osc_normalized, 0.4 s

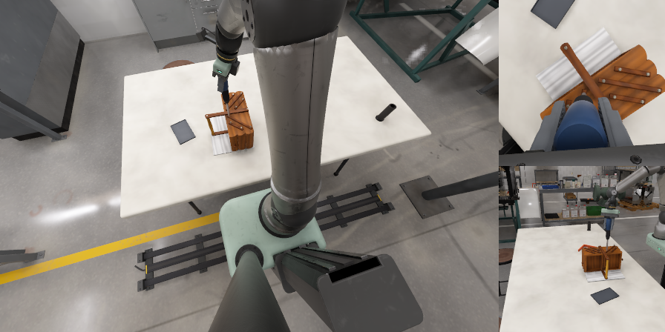R 542 82 339, 15 22 -97, 83 -56 0, 34. Base. Camera -10 134 799, 39 -11 -91, -28 -96 0

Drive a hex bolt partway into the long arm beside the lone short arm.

[0.006, -0.002, 0.001, 0.000, 0.000, 0.000, 0.56, 0.000, 0.000, 0.000]
